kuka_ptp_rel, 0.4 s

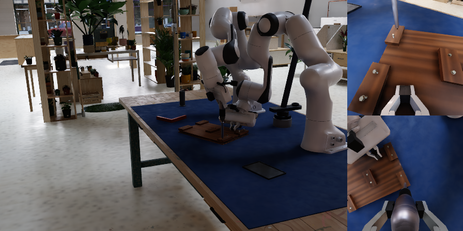R joints 36 30 15 96 9 70 -135, 435 134 200, -37 -1 -93, -1 100 0, 34. L joints 66 31 5 132 -65 62 -17, 314 14 30, 65 49 -58, 60 -80 0, 0. Camera 1181 1678 610, -30 -92 -26, -95 32 -3

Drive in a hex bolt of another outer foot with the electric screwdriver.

R: GRIP(0.0)
L: GRIP(0.2)
